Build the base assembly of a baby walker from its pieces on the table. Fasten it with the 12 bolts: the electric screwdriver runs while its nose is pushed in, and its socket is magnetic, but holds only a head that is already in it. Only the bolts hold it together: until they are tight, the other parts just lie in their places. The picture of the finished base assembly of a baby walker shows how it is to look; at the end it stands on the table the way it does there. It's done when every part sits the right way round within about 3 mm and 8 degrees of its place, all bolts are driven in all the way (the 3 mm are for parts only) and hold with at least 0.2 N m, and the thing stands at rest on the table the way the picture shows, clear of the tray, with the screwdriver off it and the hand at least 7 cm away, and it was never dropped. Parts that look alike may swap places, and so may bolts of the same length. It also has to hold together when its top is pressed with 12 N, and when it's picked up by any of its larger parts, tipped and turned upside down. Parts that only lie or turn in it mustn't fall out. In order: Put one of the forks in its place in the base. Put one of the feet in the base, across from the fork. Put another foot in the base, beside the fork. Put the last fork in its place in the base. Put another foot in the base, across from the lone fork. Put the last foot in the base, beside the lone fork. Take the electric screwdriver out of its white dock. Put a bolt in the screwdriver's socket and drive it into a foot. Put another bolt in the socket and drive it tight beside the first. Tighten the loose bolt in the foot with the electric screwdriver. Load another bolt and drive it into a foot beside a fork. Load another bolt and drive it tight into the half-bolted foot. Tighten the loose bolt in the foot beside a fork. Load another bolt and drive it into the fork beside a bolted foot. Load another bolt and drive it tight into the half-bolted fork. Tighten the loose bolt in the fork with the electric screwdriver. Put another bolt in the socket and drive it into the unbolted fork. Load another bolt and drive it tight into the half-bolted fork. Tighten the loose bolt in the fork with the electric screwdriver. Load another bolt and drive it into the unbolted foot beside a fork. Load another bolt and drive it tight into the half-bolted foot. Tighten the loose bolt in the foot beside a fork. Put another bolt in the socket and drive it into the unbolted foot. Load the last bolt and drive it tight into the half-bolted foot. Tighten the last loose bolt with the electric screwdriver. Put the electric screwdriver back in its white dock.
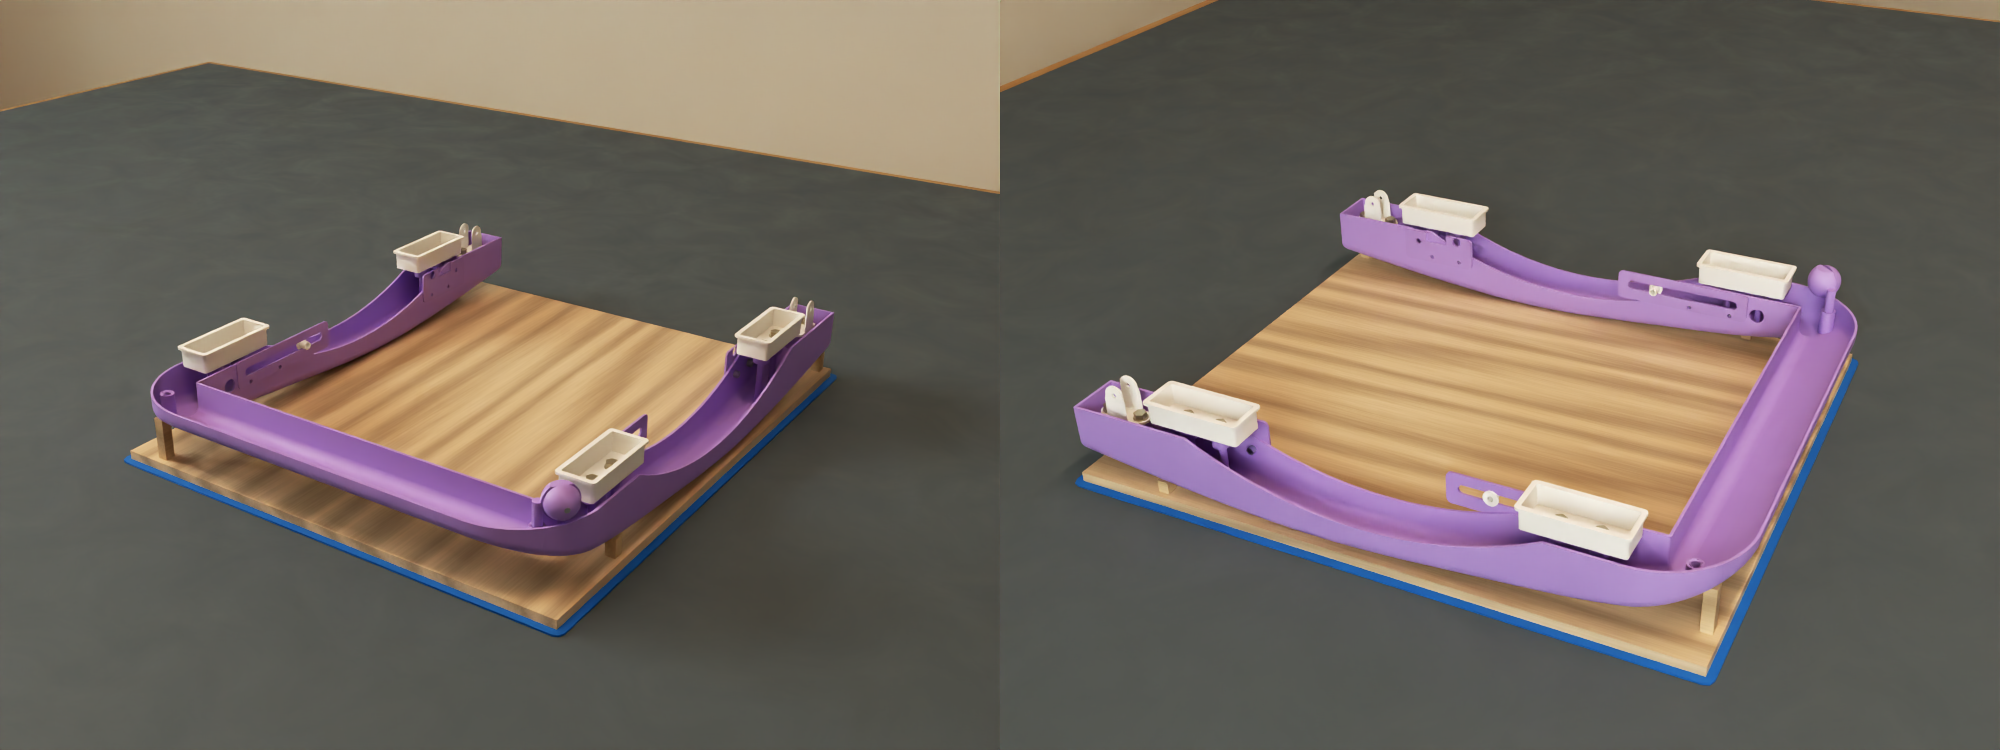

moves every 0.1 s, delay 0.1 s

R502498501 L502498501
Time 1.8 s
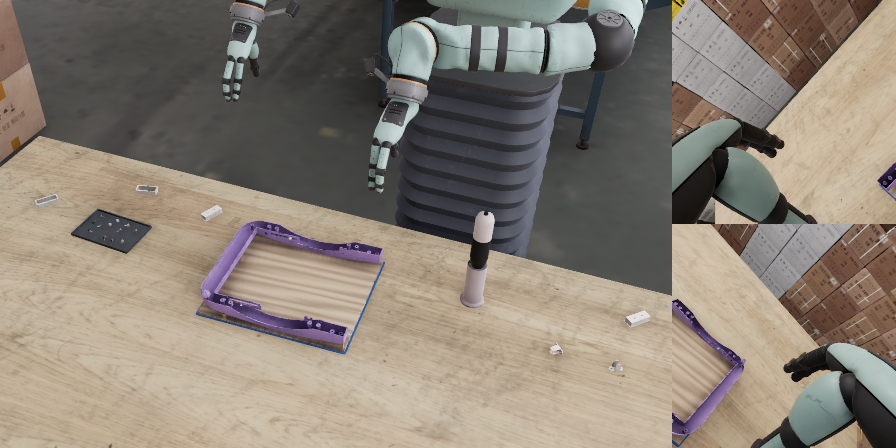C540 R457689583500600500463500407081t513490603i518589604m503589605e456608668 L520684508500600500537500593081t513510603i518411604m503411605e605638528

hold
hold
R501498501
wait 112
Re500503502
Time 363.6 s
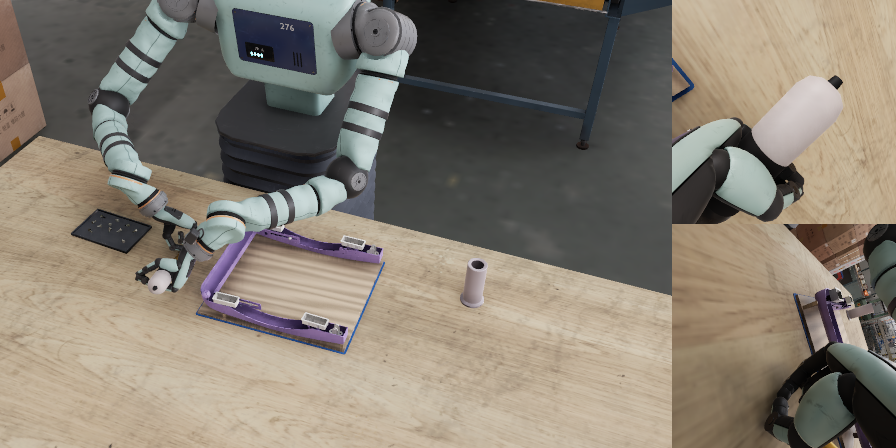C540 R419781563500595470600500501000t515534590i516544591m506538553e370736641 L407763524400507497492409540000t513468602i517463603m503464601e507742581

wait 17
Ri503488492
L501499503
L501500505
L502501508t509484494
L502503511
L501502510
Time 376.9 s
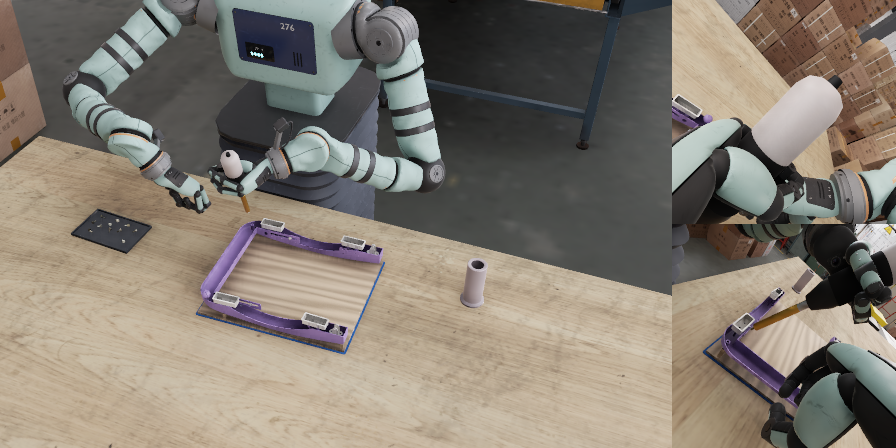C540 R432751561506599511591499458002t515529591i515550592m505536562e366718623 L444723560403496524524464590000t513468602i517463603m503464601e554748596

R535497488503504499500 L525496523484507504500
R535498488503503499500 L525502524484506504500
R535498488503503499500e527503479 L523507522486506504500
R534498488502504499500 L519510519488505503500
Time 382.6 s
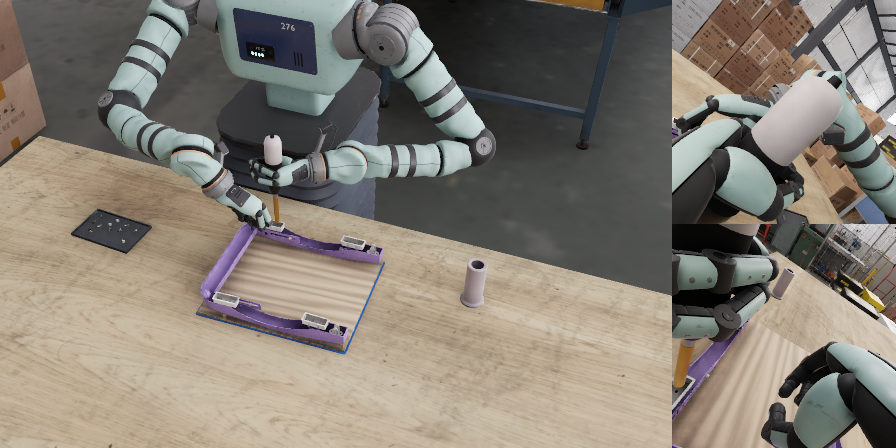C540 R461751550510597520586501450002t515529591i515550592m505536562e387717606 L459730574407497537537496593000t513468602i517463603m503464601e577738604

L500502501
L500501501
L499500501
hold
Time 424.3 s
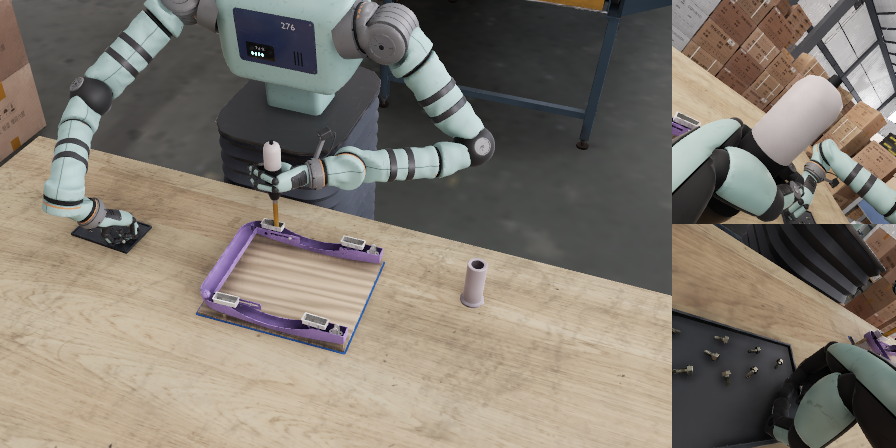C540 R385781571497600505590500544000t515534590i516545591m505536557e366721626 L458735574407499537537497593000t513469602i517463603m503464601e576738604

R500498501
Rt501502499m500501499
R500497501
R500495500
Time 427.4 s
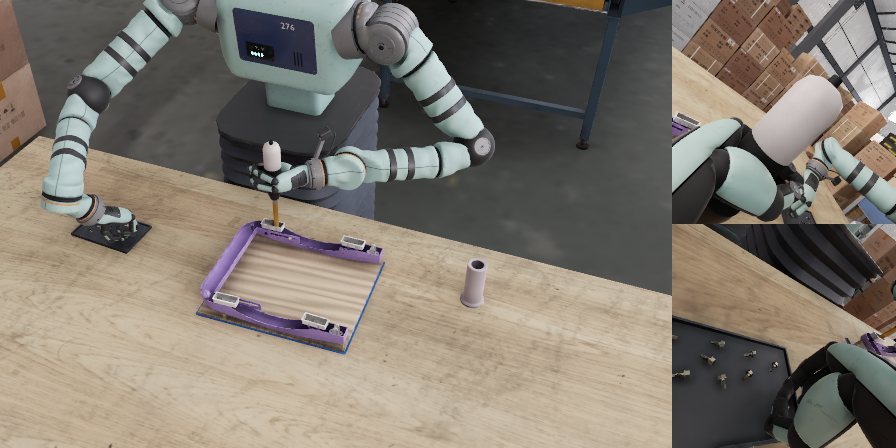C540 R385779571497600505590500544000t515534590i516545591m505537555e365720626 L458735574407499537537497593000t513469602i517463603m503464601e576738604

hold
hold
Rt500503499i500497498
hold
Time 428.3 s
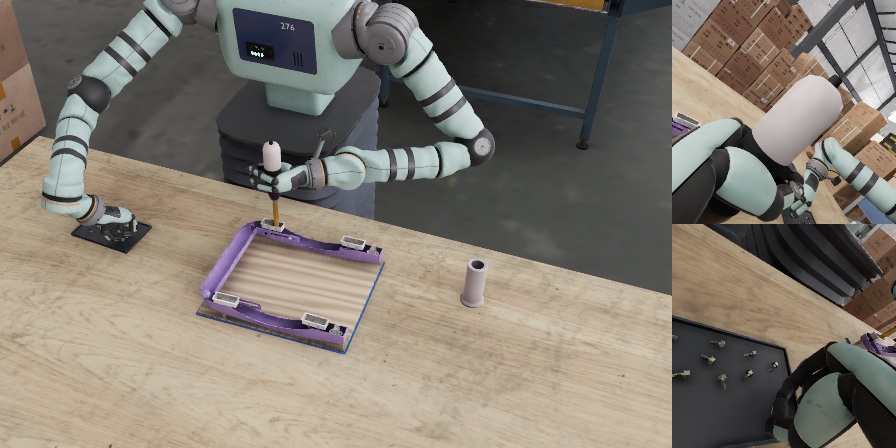C540 R385779571497600505590500544000t515534590i516544591m505537555e365720626 L458735574407499537537497593000t513469602i517464603m503464601e576738604

hold
hold
hold
hold
hold
Lt506483494
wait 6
Rt501505498i501495497
Rt501509495i502491494 Lt507483493
R500498501t502511493i503489492m500500499
R501497501m500500498
R501496501t502511493i503488492
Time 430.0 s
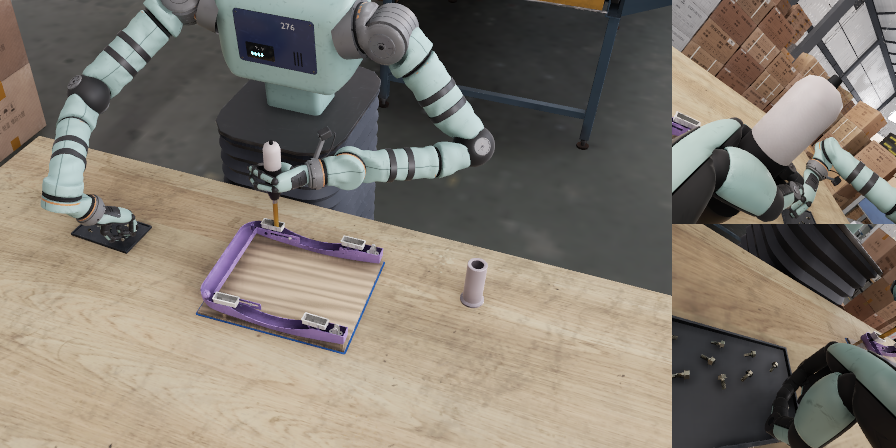C540 R385779571497600505590500544000t515534590i516544591m505537555e365720626 L458735574407499537537497593000t513468602i517464603m503464601e576738604

R500496501
R500496500
R500496500
R500496501
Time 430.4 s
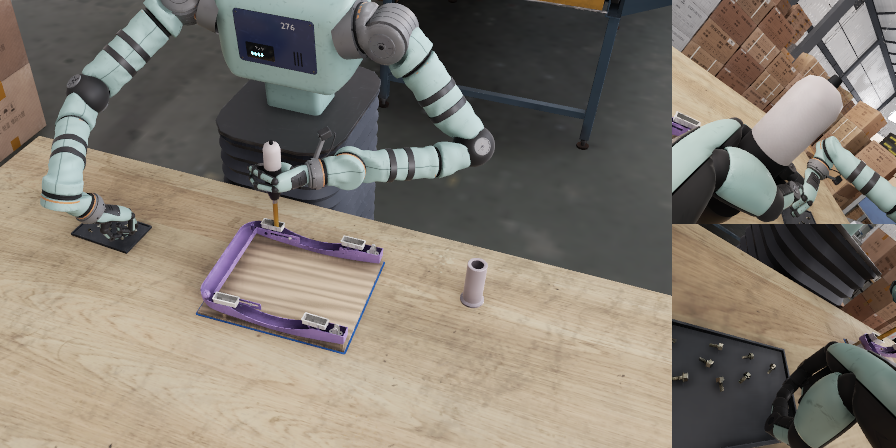C540 R385778571497600505590500544000t515534590i516544591m505537553e365720626 L458735574407499537537497593000t513468602i517464603m503464601e576738604

R500496501
R500497501
hold
hold
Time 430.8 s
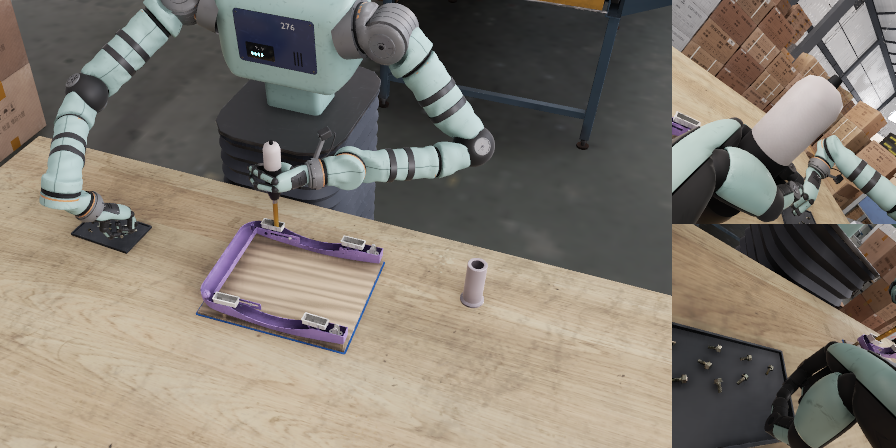C540 R385777571497600505590500544000t515534590i516544591m505537553e364719626 L458735574407499537537497593000t513468602i517464603m503464601e576738604

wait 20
R501498501 L500498500
R502496501 L501497500
R504495501499502500500 L501494501500500500500
R507495501497504500500 L500492502
R511495502496506500500 L499488502
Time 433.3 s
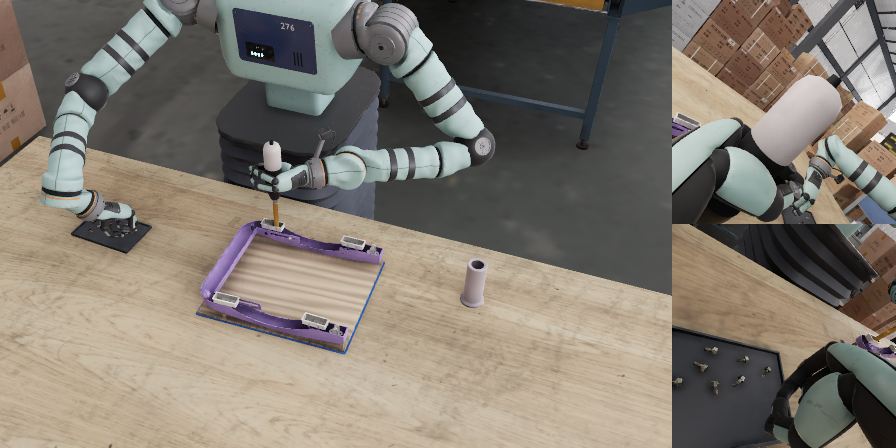C540 R386776571497600504590501543000t515534590i516544591m505537553e364719627 L458734574407499537537497593000t513468602i517464603m503464601e576738604

R516494503496508499500 L499486501t507484494
R518495504495510499500e499511515 L495486498502500498500
R519496503494510499500 L490488494505500497500
R519497502494510499500 L483489489508499496500e479510483
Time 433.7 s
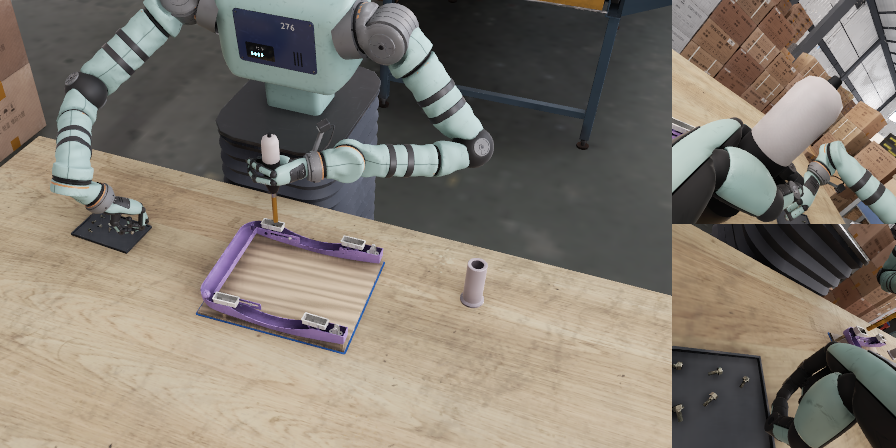C540 R392774571498600498595503532000t515534590i516544591m505537553e362722633 L457729574407499537537495593000t513468602i517464603m503464601e575739603

R519498502495510499500t501511494 L476490483512498495500
R520499503495510499500m500501499 L472493480514497494500
R520500503494510499500 L471497480515497493500
R520501503494510499500 L470503481516497493500
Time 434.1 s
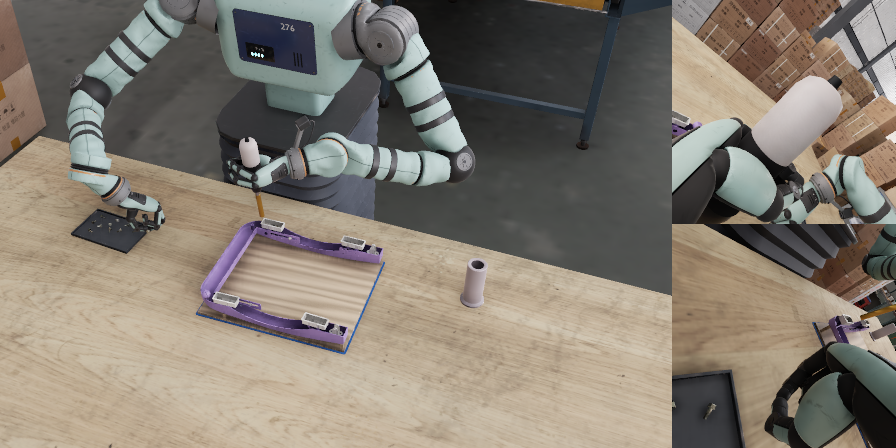C540 R401774572497599490599504517000t515534591i516544592m505538553e362727639 L447726566406498535534477591000t513468602i517464603m503464601e563744595

R521500503494510499500 L469508480516497493500e462504479
R521500503494510499500 L469513480516497493500
R521501503495510499500 L470515480516497493500
R520503503495510500500 L470516480515497493500
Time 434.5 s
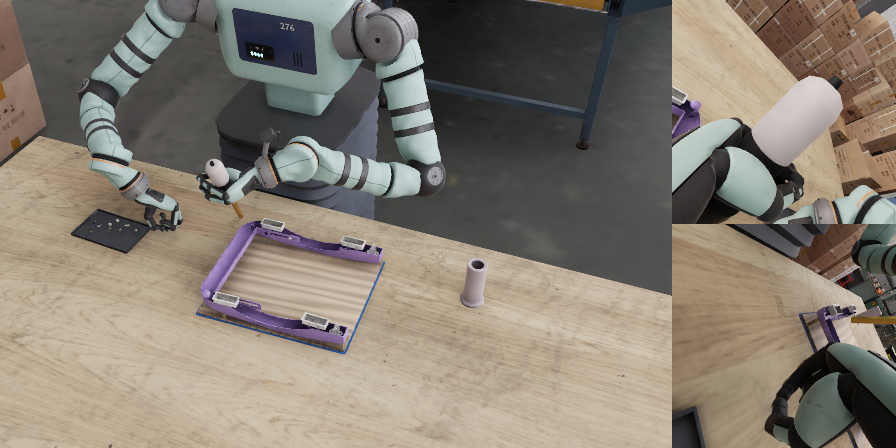C540 R410775572496598481600504501000t515534591i516544592m505538552e365732646 L433730557405499531528452583000t513468602i517464603m503464601e547746586

R521504502494510500500 L470516479515497493500
R520504502494510499500 L471517479516497492500
R518505502495509499500 L471518480516496492500
R514506502496507500500 L472522480515496493500
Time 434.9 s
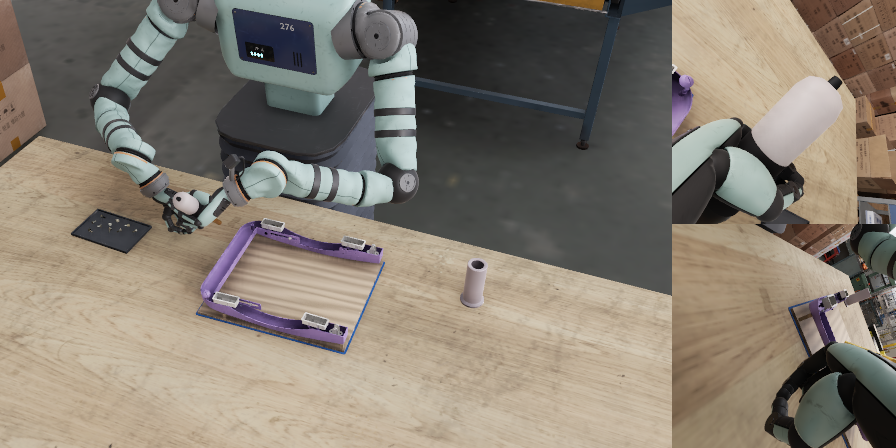C540 R419777573493596475599503485000t515534590i516544592m505538552e369739651 L419739548404501528520431570000t513468602i517464603m503464601e532744579

R510507502497505500500 L473528480514497494500
R506506502498503500500e510509506 L475530481513497494500
R503505502 L478530484513497494500
R501503501 L483526490510498495500t508483494e477487490
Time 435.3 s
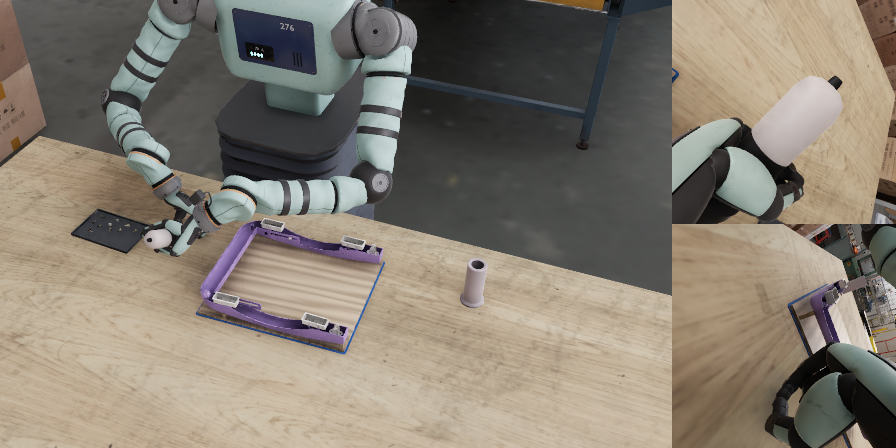C540 R423780573491595471597502476000t515534590i516544592m505538552e374743654 L407751539403503525511416553000t513468602i517464603m503464601e518740574

L489521497507498496500e486487489
R501501501 L495515502504498497500
L500509505502499498500t508483493
L502504506
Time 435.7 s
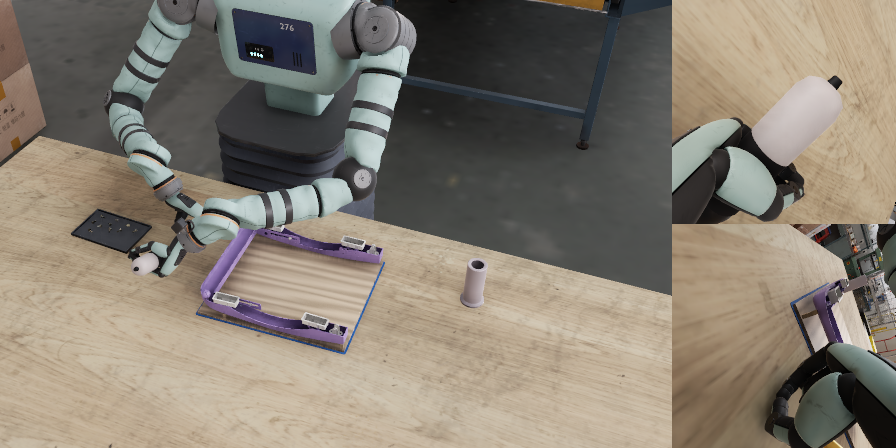C540 R423781573491595471597502476000t515534590i516544592m505538552e375744655 L401761537403504523506410542000t513469602i517464603m503464601e511736571

L502501504
L501499502
L501498501
hold
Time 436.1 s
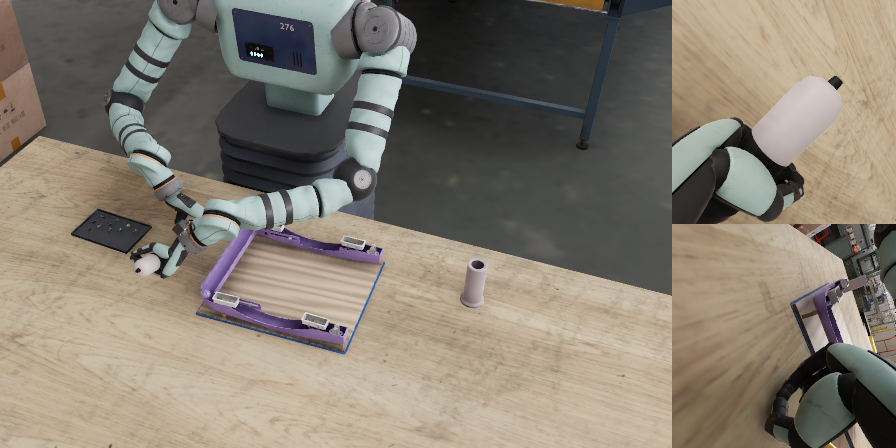C540 R423781573491595471597502476000t515534590i516544592m505538552e375744655 L401763538403505523505409542000t513468602i517464603m503464601e511737572

hold
L501498501500500499500
hold
hold
hold
hold
hold
hold
hold
hold
hold
hold
hold
hold
Ri503488491
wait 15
L501498503
L502499506
L503501509
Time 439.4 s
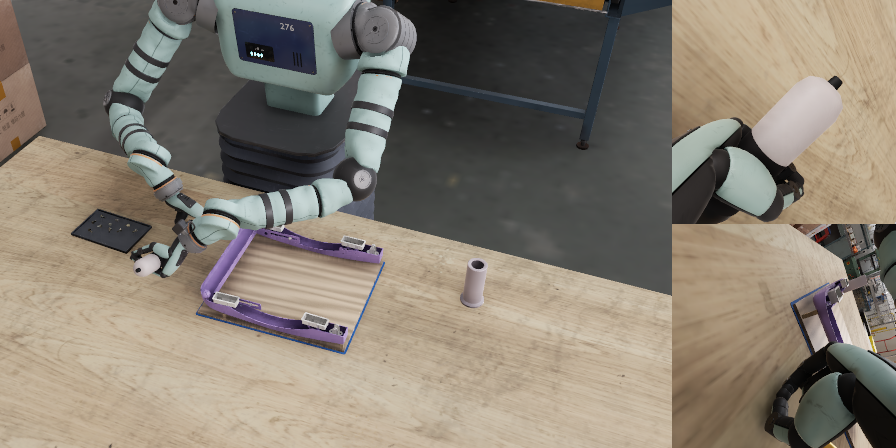C540 R423781573491595471597502476000t515534590i516544591m505538552e375744655 L401763539403505523505409541000t513468602i517463603m503464601e511737573

L503502510
L502501508
R501500501 L502501506
L502500505
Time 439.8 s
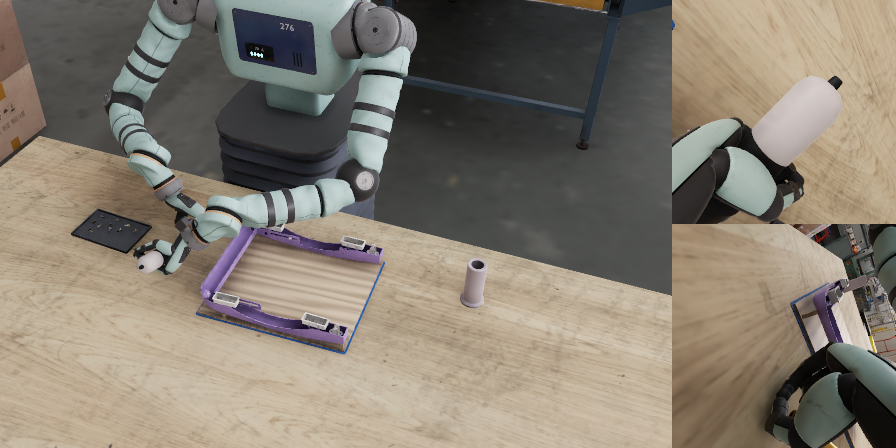C540 R423781573491595471597502476000t515534590i516544591m505538552e375744655 L402765542403505523505409541000t513468602i517463603m503464601e513739575

L502499504
L502499504
L502499504
L502499505
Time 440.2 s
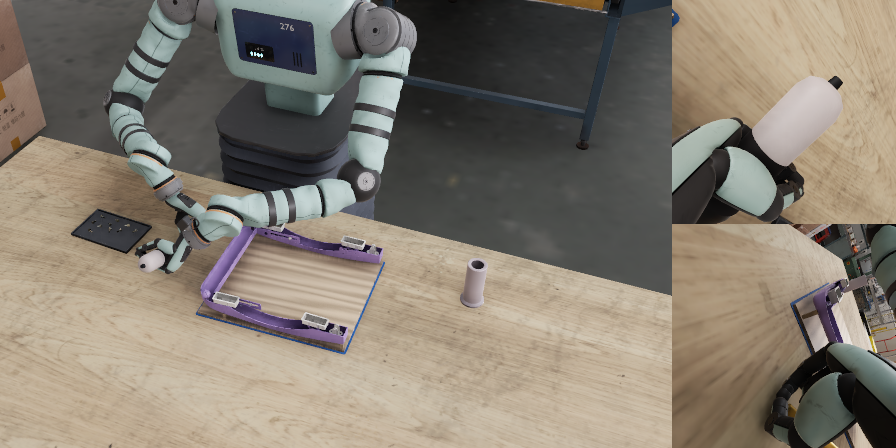C540 R423781573491595471597502476000t515534590i516544591m505538552e375744655 L403765544403505523505409542000t513468602i517463603m503464601e513740575

L502499506
L502499506
L502500505
L502500505
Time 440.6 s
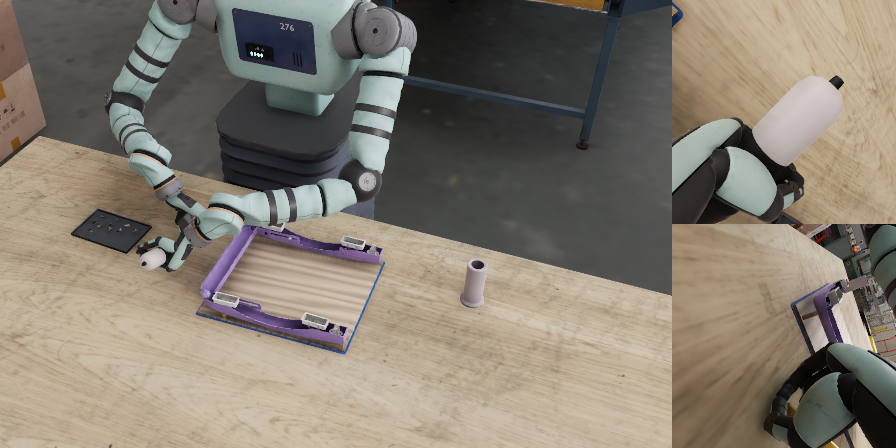C540 R423781573491595471597502476000t516534590i516544591m505538552e375744655 L403765545403506523505409542000t513468602i517463603m503464601e514741576

L502500505
hold
L501499504
L501499504
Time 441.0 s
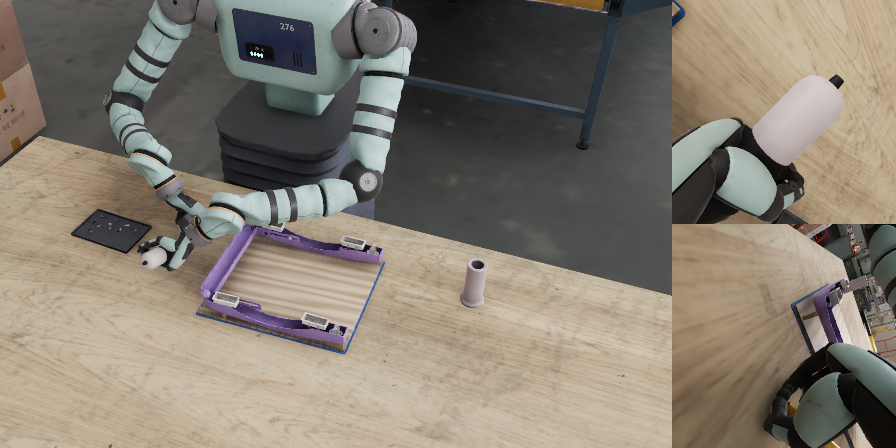C540 R423781573491595471597502476000t516534590i516544591m505538552e375744655 L403765546403506524505409542000t513468602i517463603m503464601e514741576

hold
L501500502
L501500501
L500499501
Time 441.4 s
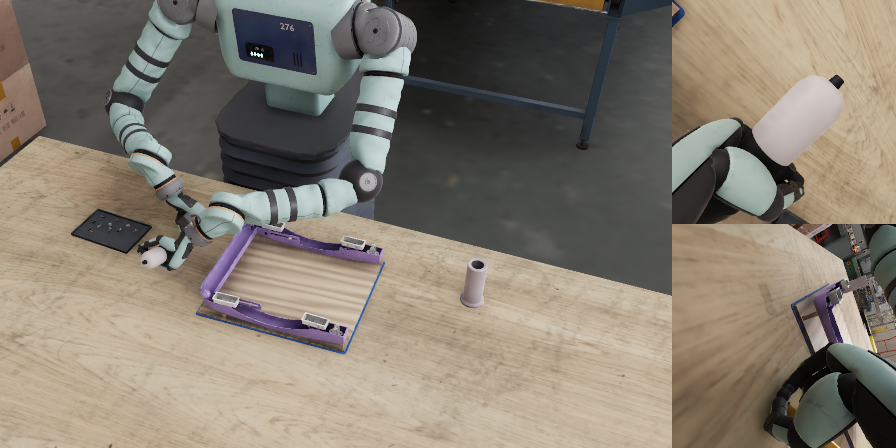C540 R423781573491595471597502476000t516534590i516544591m505538552e375744655 L403765546403506524505409542000t513468602i517463603m503464601e514741576

L500499500
hold
L501499502
Rt500511494
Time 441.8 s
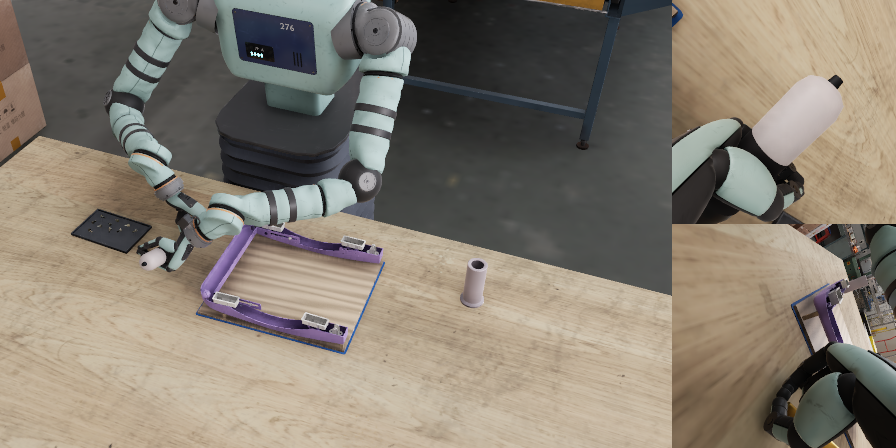C540 R423781573491595471597502476000t516534590i516544591m505538552e375744655 L403765545403506524505409542000t513468602i517463603m503464601e514741576

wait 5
R500501499t500507497i502492495
Rt500502499i500498499
Rt500499500i500501500
Rt500498500i500502500
Rt500497500i500503500
